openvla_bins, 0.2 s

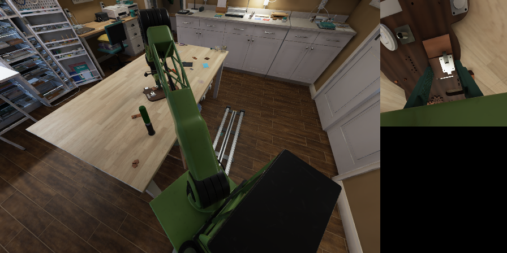R -288 -367 1174, 1 62 78, -50 -67 54, 50. Base. Camera 710, 0 -63 -78

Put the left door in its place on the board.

128 130 130 128 128 129 110 128 128 128
